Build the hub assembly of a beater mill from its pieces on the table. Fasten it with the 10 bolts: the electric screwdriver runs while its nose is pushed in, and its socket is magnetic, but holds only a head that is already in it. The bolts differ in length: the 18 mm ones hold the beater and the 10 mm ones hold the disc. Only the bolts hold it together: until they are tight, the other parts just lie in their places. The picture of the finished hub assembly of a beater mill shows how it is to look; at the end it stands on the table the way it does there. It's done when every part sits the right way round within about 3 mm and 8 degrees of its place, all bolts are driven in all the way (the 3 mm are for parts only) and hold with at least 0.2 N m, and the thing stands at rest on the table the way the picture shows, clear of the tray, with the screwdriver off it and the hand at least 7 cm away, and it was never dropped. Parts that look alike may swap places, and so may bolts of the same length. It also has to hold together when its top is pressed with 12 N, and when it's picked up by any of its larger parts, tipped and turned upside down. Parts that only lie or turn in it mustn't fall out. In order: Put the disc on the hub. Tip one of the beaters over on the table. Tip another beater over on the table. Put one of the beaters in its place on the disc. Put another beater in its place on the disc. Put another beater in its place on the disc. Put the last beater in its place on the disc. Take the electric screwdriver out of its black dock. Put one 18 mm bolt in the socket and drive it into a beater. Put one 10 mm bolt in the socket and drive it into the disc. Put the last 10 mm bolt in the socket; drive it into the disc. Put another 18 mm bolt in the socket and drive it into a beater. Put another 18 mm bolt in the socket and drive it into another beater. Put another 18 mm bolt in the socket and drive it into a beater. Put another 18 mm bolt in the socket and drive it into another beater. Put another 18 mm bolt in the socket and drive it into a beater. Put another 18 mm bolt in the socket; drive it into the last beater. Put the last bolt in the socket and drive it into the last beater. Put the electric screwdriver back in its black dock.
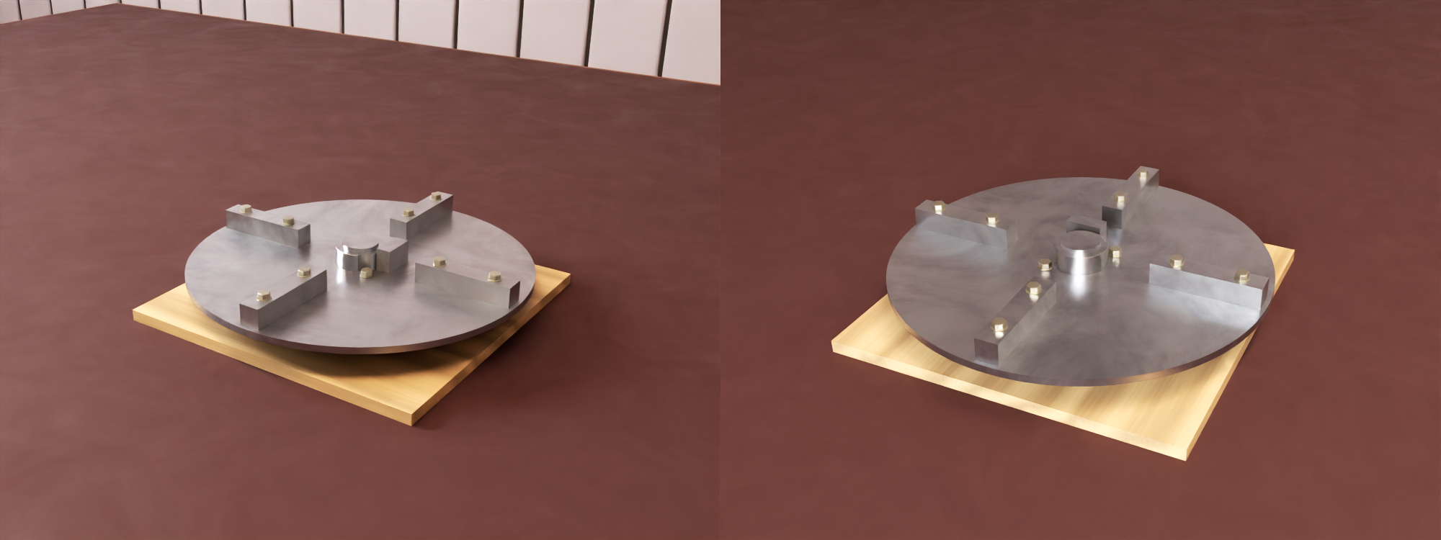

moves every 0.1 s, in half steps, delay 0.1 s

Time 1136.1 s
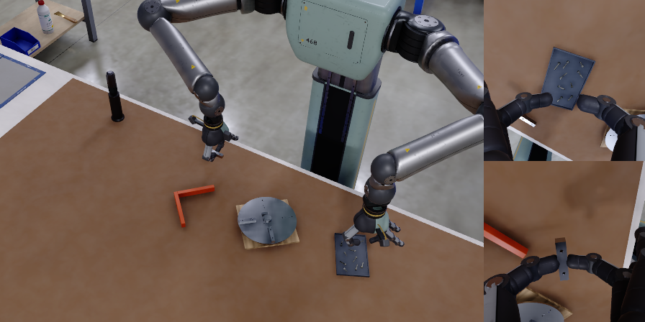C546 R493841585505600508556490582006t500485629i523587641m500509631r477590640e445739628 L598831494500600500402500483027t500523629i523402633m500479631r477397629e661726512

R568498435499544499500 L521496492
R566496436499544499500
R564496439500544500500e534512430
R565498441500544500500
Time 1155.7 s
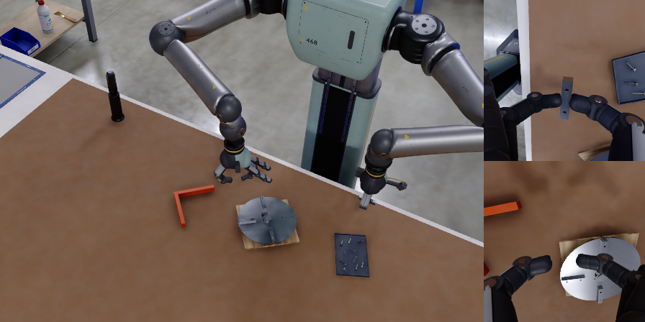C546 R501839560506600501599494516026t500477629i523603629m500521630r477597634e451740612 L603843543504600509460510409007t500514629i523408638m500490631r477410639e661744514

R415484537499500504500 L404496497500472500500
R417484537 L407498496500472500500e408502481
R416480533500500503500 L408498498500472500500
R414480529500500506500 L407500496499472501500
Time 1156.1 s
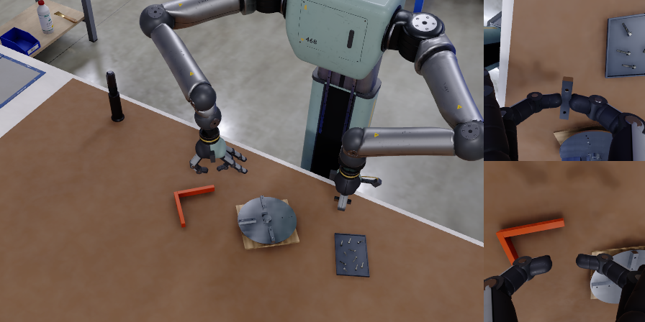C546 R482835567504600500599496516026t500477629i523603629m500521630r477597634e445736626 L582842542503599510479511403007t500514629i523408638m500490631r477410639e640743509

R413480527 L405502495499472501500m500505497
R417482526500500503500 L405502495500472500500
R426486523500500503500e492484537 L407498496500474500500e417500506
R442490520500502503500 L414500495499474501500e420484506
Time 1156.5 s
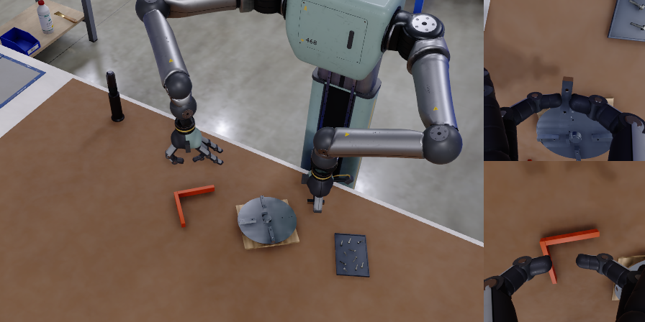C546 R466832571502600500599498516026t500477629i523603629m500521630r477597634e442734635 L564843540501599510498510401007t500514629i523408638m500490631r477410639e626745509

R464494515 L428506492499478501500
R483496512500500503500 L449516493500484503500
R496494504 L467530497500490503500
L486540500499494501500e478520512
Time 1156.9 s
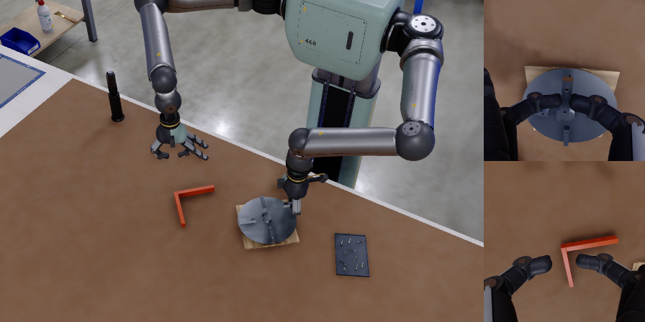C546 R456831575501600500599499516026t500477629i523603629m500521630r477597634e441732641 L546845538499599510515510402007t500514629i523408638m500490631r477410639e611746511

R503498500 L496540499
L500532500
L504524501
L503510500
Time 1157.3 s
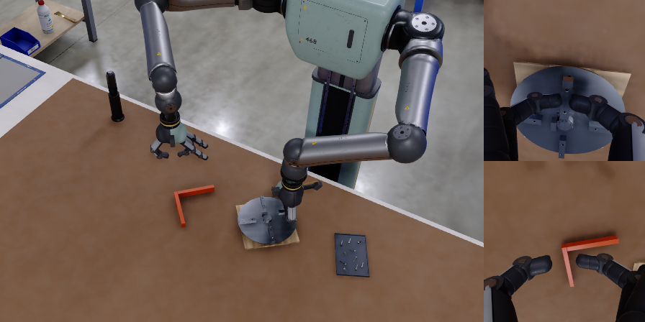C546 R456831575500600500599500516026t500477629i523603629m500521630r477597634e441732641 L545853538499600510517510402007t500514629i523408638m500490631r477410639e609749512

L503502500
hold
L503498500
hold
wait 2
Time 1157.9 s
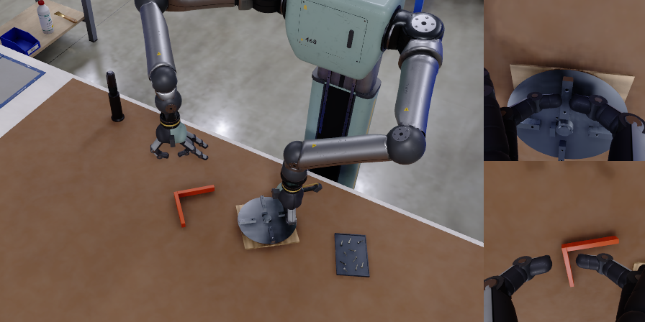C546 R456831575500600500599500516026t500477629i523603629m500521630r477597634e441732641 L545854538498600510517510402007t500514629i523408638m500490631r477410639e609750512

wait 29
L503500500
L503502500
L504504501
L506504500
L504506498
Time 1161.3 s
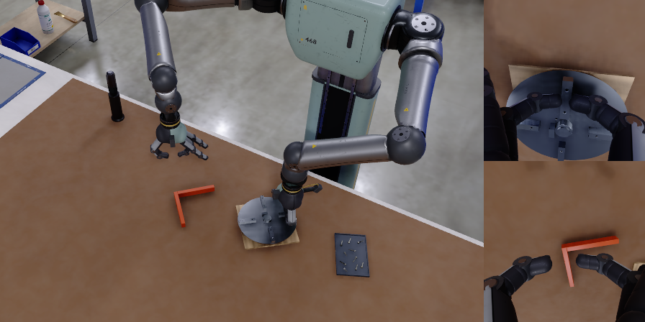C546 R456831575500600500599500516026t500477629i523603629m500521630r477597634e441732641 L545855538498600510517510402007t500514629i523408638m500490631r477410639e609750512

L503506500
L501506501
L501506501
hold
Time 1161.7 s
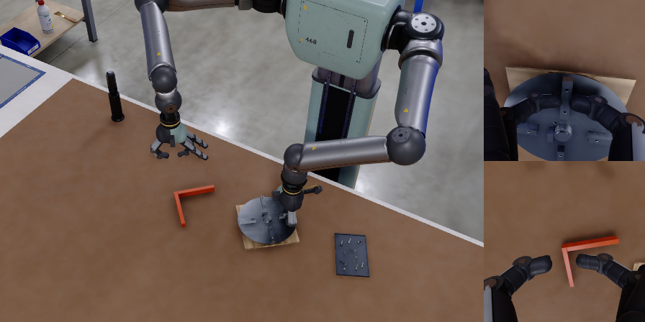C546 R456831575500600500599500516026t500477629i523603629m500521630r477597634e441732641 L545857538498600509517510402007t500514629i523408638m500490631r477410639e609751513

L504502501
hold
hold
hold
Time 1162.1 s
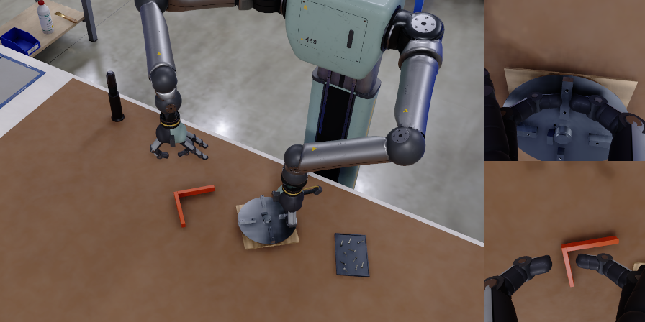C546 R456831575500600500599500516026t500477629i523603629m500521630r477597634e441732641 L545857538498600509517510402007t500514629i523408638m500490630r477410639e609751513

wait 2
Le513536507
hold
L503500500
Lm500504499
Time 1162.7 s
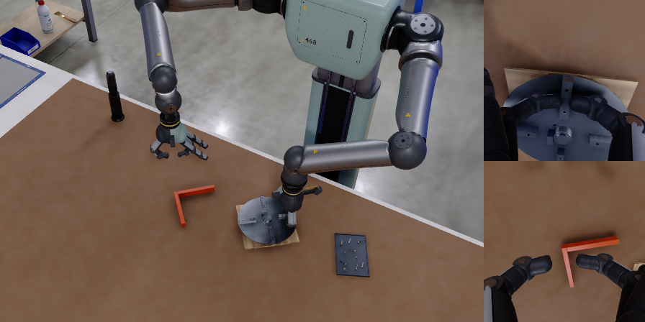C546 R456831575500600500599500516026t500477629i523603629m500521630r477597634e441732641 L545857538498600510517510402005t500514629i523408638m500491630r477410639e611756514

hold
hold
Lm500504498
hold
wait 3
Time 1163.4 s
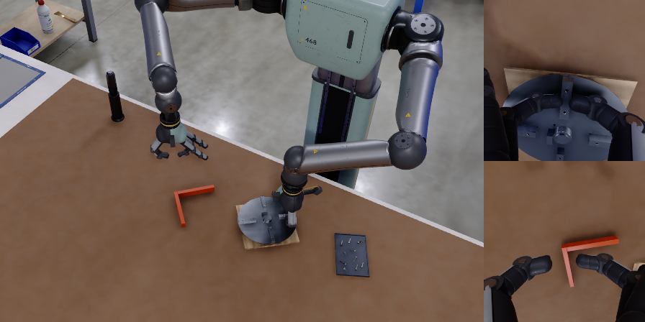C546 R456831575500600500599500516026t500477629i523603629m500521630r477597634e441732641 L545857538498600509517510402005t500514629i523408638m500491630r477410639e611756514

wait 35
Lm500505497
hold
hold
hold
hold
hold
hold
hold
hold
hold
hold
hold
hold
hold
hold
hold
hold
hold
hold
Lt500498500
hold
hold
hold
Lt500498499
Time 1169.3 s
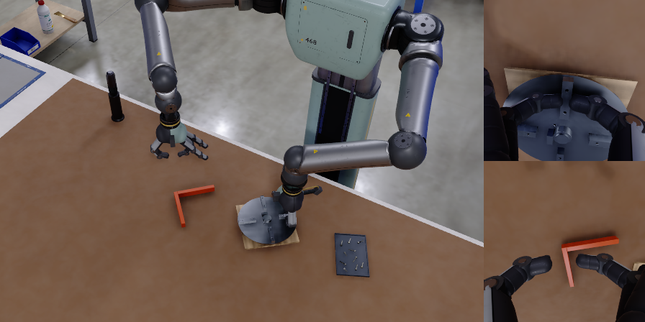C546 R456831575500600500599500516026t500477629i523603629m500521630r477597634e441732641 L545857538498600509517510402005t500514629i523408638m500491630r477410639e611756514

hold
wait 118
Lt500499500i500499499m500503499r500498499
Lt500501500i500499500m500501500r500499500
Lm500499500
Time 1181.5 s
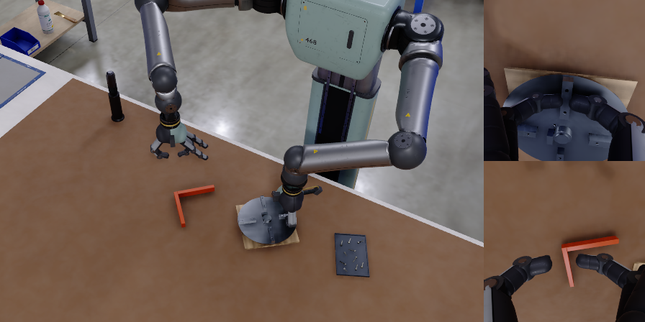C546 R456831575500600500599500516026t500477629i523603629m500521630r477597634e441732641 L545857538498600509517510402005t500514629i523409639m500491630r477409639e611756514

Li500499499
Lt500502500m500498500
Lt500503500m500498500
Lt500507501i500499500m500494500
Lt500511501i500494496m500490500r500493495
Lt500513502i500492494m500490500r500495496
